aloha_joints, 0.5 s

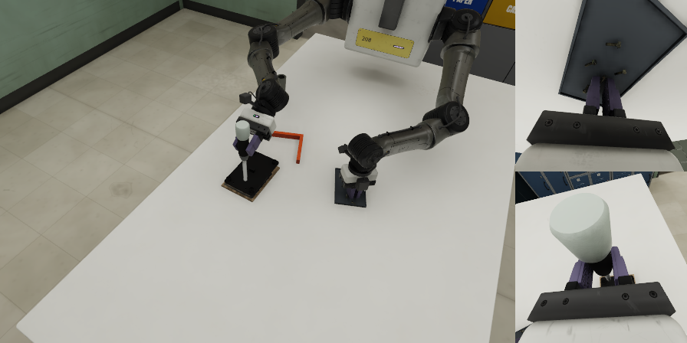R joints 83 22 -80 62 30 -47 60, 826 -171 200, 91 -1 -42, -1 -100 0, 31. L joints 66 13 -59 58 54 -97 73, 668 125 16, 3 3 -100, -60 80 0, 9. Torso joints 202. Base. Camera 1404 203 865, -58 -33 -74, -50 87 0
[1.152, 0.226, -1.025, 1.017, 0.945, -1.690, 1.281, 0.09, 1.447, 0.391, -1.401, 1.076, 0.516, -0.822, 1.040, 0.33, 0.202, 0.000, 0.000, 0.000]

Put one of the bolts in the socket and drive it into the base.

[1.151, 0.227, -1.025, 1.018, 0.945, -1.688, 1.280, 0.00, 1.448, 0.391, -1.400, 1.077, 0.516, -0.822, 1.040, 0.01, 0.202, 0.000, 0.000, 0.000]
